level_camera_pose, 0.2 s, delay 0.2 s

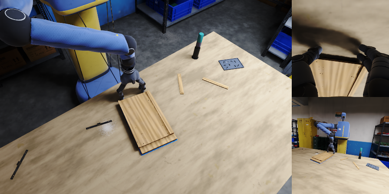R -80 932 725, 3 100 -5, 86 0 51, 110, tips 0 -67 177, 15 65 178, -15 65 178. Base. Camera 954, 0 80 60, 100 -1 0
R480733431503600495586500551110t500500500i500500500m500500500 B500500500

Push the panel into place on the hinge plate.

R481733429503600494586501551110m500501501
